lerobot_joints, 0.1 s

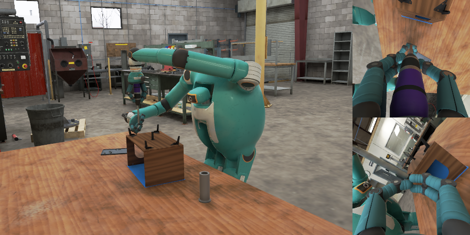R joints 12 51 -14 95 -37 63 -129, 399 -194 940, 17 98 1, 56 -9 -82, 0, tips 0 -5 128, 12 5 129, -12 4 129. L joints 119 2 -75 52 -73 92 76, 405 -202 1077, 0 -3 -100, 100 2 0, 21, tips 0 20 144, 12 -19 146, -12 -18 146. Torso joints 484. Base. Camera 1099 1338 1319, -51 -84 -20, -85 52 -3
{"right_j1.pos": 12.4, "right_j2.pos": 51.5, "right_j3.pos": -14.0, "right_j4.pos": 95.4, "right_j5.pos": -37.0, "right_j6.pos": 63.5, "right_j7.pos": -128.8, "right_grip.pos": 0, "right_thumb_x.pos": 0.0, "right_thumb_y.pos": -5.4, "right_thumb_z.pos": 128.0, "right_index_x.pos": 11.5, "right_index_y.pos": 4.6, "right_index_z.pos": 129.3, "right_middle_x.pos": -11.5, "right_middle_y.pos": 4.4, "right_middle_z.pos": 129.3, "left_j1.pos": 119.4, "left_j2.pos": 2.3, "left_j3.pos": -75.2, "left_j4.pos": 51.8, "left_j5.pos": -72.7, "left_j6.pos": 91.9, "left_j7.pos": 75.9, "left_grip.pos": 17, "left_thumb_x.pos": 0.0, "left_thumb_y.pos": 19.5, "left_thumb_z.pos": 144.4, "left_index_x.pos": 11.5, "left_index_y.pos": -19.5, "left_index_z.pos": 146.0, "left_middle_x.pos": -11.5, "left_middle_y.pos": -17.6, "left_middle_z.pos": 145.6, "t1.pos": 484.1, "forward.pos": 0.0, "left.pos": 0.0, "turn_left.pos": 0.0}

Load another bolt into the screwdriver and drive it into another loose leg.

{"right_j1.pos": 12.4, "right_j2.pos": 51.5, "right_j3.pos": -14.1, "right_j4.pos": 95.4, "right_j5.pos": -37.1, "right_j6.pos": 63.5, "right_j7.pos": -128.8, "right_grip.pos": 0, "right_thumb_x.pos": 0.0, "right_thumb_y.pos": -3.9, "right_thumb_z.pos": 127.5, "right_index_x.pos": 11.5, "right_index_y.pos": 4.3, "right_index_z.pos": 128.0, "right_middle_x.pos": -11.5, "right_middle_y.pos": 3.3, "right_middle_z.pos": 128.9, "left_j1.pos": 119.8, "left_j2.pos": 3.1, "left_j3.pos": -76.2, "left_j4.pos": 53.0, "left_j5.pos": -71.9, "left_j6.pos": 91.2, "left_j7.pos": 90.3, "left_grip.pos": 5, "left_thumb_x.pos": 0.0, "left_thumb_y.pos": -10.0, "left_thumb_z.pos": 128.9, "left_index_x.pos": 11.5, "left_index_y.pos": 5.6, "left_index_z.pos": 135.4, "left_middle_x.pos": -11.5, "left_middle_y.pos": 4.3, "left_middle_z.pos": 135.7, "t1.pos": 484.2, "forward.pos": -0.1, "left.pos": 0.1, "turn_left.pos": 0.0}
